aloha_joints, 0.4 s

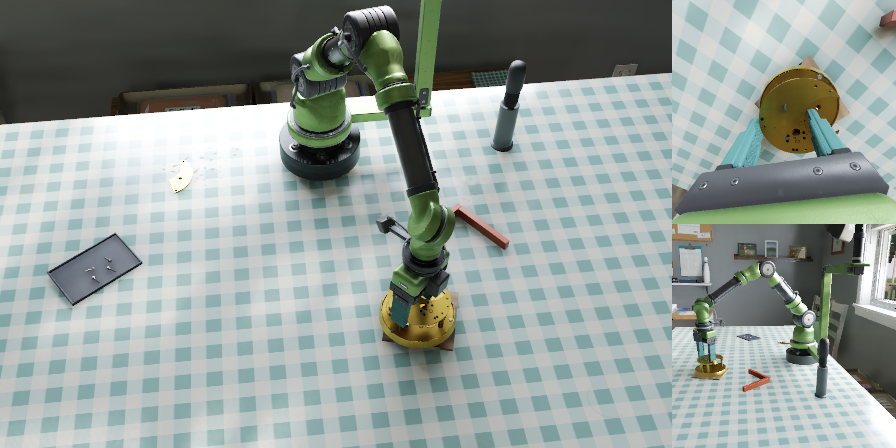R joints -19 37 -6 88 -17 67 -49, 456 114 832, -3 -6 -100, -70 72 -2, 64. Camera 1229 -98 1974, -64 7 -76, 11 99 0
[-0.338, 0.653, -0.103, 1.535, -0.302, 1.170, -0.848, 0.68]

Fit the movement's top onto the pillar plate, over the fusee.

[-0.334, 0.656, -0.100, 1.527, -0.295, 1.174, -0.851, 0.57]
